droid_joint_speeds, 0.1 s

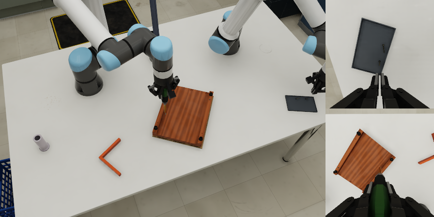R joints 20 -4 107 103 87 19, 437 -126 261, -2 5 -100, 2 -100 -5, 28. L joints -39 18 112 129 90 43, 559 645 77, 0 -1 -100, -99 15 0, 4. Camera 1102 -385 1228, -52 19 -83, 35 94 0

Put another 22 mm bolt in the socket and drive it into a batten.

[-0.23, -0.06, 0.26, 0.15, -0.01, -0.16, 1.00, 0.00, 0.00, 0.00, 0.00, 0.00, 0.00, 0.92]
